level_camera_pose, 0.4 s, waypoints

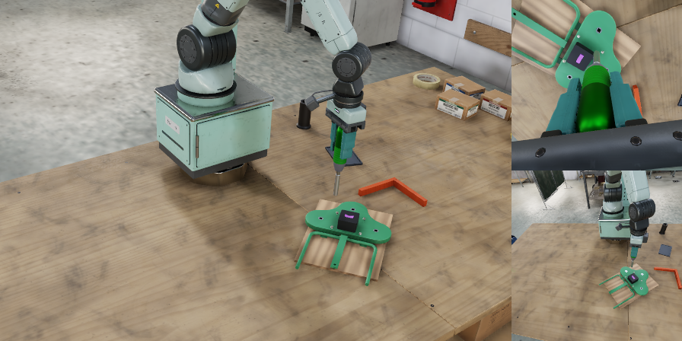R 243 750 1346, 2 100 1, -44 0 90, 32. Camera 1736, 3 52 85, 100 -5 0
R561688586502600501456500590032

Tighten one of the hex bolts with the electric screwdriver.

R561695577501600501465500594000
